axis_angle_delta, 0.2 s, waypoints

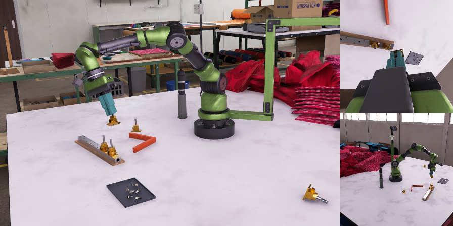R 358 -274 180, 3 36 -93, 6 93 37, 7. Camera 1451 399 540, -89 -36 -29, -37 93 -4

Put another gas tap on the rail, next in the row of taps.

position: -1.3 -4.7 -0.5; rotation: -0.22 0.84 -0.50 19.8; gripper: 0.0
